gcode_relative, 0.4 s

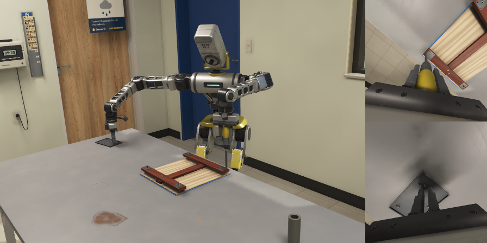R 345 -570 783, 0 0 -100, 78 62 0, 11. L 583 211 941, 0 -1 -100, 0 -100 1, 34. Base. Camera 2179 681 1529, -88 -38 -29, -38 92 -5

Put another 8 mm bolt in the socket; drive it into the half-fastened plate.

T1 G91 G1 X-2.0 Y3.0 Z-4.2
T2 G91 G1 X-0.1 Y-0.1 Z-0.5 A0.0 B0.0 C0.0 S0.0
